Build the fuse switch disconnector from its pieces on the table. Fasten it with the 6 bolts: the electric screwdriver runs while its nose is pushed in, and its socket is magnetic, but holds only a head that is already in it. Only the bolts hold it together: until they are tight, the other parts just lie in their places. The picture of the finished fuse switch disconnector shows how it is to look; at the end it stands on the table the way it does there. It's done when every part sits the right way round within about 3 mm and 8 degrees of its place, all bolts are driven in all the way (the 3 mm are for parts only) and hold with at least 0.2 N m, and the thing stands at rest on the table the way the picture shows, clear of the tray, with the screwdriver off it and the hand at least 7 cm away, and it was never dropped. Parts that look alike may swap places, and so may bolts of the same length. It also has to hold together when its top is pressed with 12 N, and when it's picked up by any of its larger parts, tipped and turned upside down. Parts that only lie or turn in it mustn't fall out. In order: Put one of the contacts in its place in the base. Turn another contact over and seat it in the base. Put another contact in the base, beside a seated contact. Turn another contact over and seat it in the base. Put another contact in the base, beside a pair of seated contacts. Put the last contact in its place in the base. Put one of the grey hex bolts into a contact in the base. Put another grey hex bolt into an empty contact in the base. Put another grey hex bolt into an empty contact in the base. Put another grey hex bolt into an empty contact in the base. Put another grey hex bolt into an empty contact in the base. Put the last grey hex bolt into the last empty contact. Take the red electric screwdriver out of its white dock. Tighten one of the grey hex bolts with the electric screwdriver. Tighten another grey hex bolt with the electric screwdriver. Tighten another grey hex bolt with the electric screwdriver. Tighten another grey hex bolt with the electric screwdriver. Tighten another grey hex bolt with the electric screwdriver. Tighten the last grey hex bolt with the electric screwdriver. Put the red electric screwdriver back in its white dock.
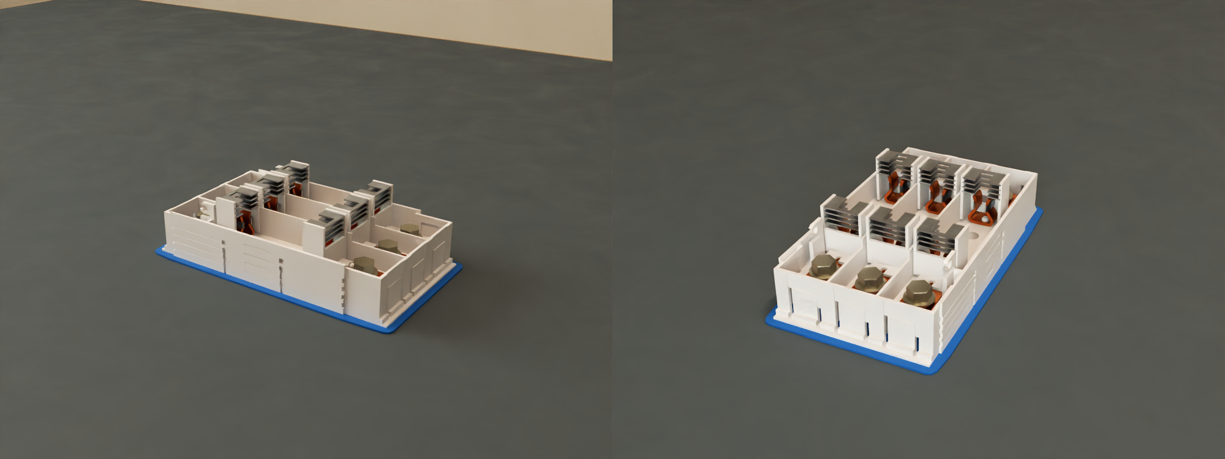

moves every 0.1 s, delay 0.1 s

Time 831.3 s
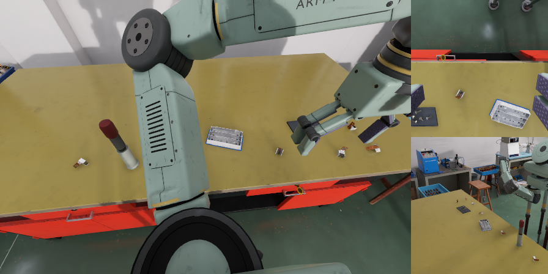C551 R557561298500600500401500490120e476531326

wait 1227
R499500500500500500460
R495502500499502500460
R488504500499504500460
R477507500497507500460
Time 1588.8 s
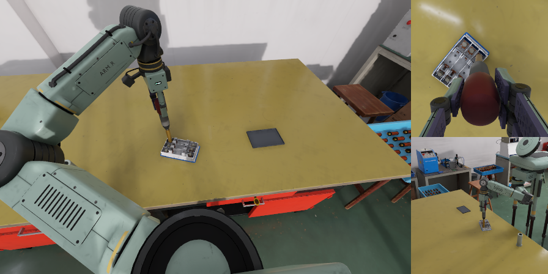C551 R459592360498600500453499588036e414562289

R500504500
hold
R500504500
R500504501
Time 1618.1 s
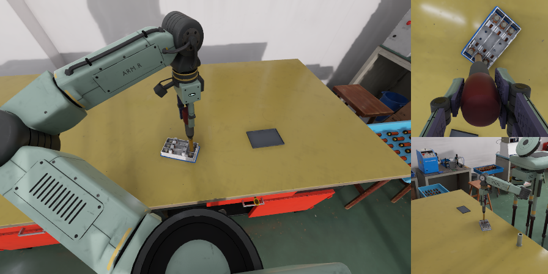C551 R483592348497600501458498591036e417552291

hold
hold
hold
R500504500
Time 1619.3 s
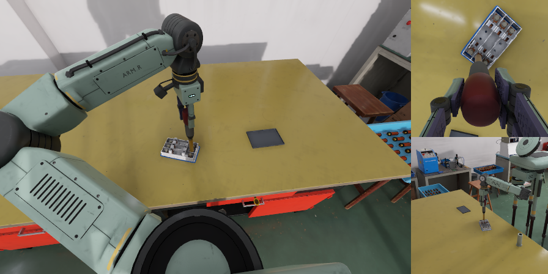C551 R483593348497600501458498591036e417553291

hold
R500504500
R500504500
hold
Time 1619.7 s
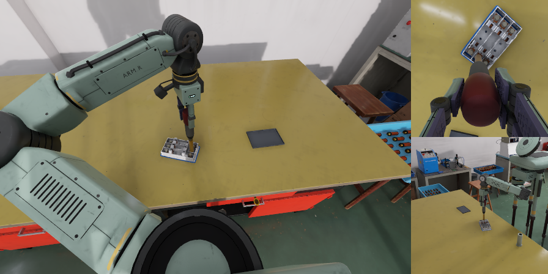C551 R483593348497600501458498591036e417553291

R500504500
hold
hold
hold
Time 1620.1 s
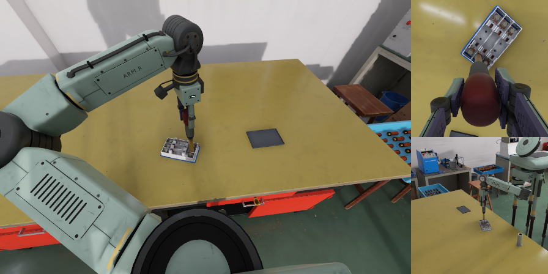C551 R483594348497600501458498591036e417553291

R500503500500501500500e506577532
hold
R499507501
hold
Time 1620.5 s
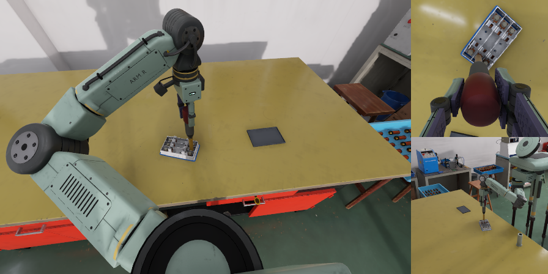C551 R483591348497600501458498591036e419569299

R500504499
hold
hold
R501504500
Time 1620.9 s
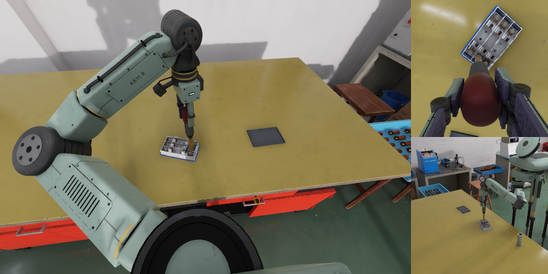C551 R483592348498600501459498591036e419569299

hold
R500505500
hold
hold
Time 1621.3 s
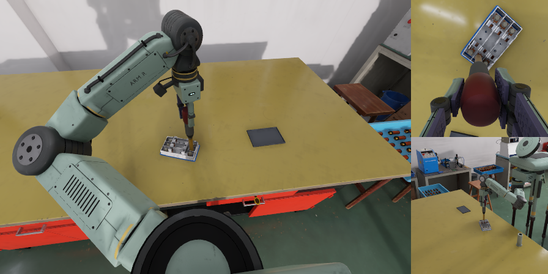C551 R483592348497600501459498591036e419570299

hold
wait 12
R500498501e499493497
R500490501e498479494
R500481499500503500500e499469491
